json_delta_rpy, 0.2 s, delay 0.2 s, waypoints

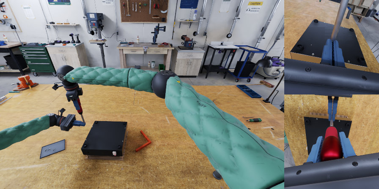R 738 397 1109, 1 0 -100, 96 29 1, 35. L 740 408 950, 0 -99 -17, -100 0 0, 2. Camera 155 11 1571, 84 0 -54, 1 -100 1

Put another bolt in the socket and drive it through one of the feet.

{"right": {"position": {"x": 0.1, "y": -0.1, "z": 1.0}, "rotation": {"roll": 0.0, "pitch": 0.5, "yaw": 18.9}, "grip": 0.22}, "left": {"position": {"x": 0.0, "y": 1.1, "z": 0.7}, "rotation": {"roll": 0.5, "pitch": 0.0, "yaw": 0.0}, "grip": 0.00}}
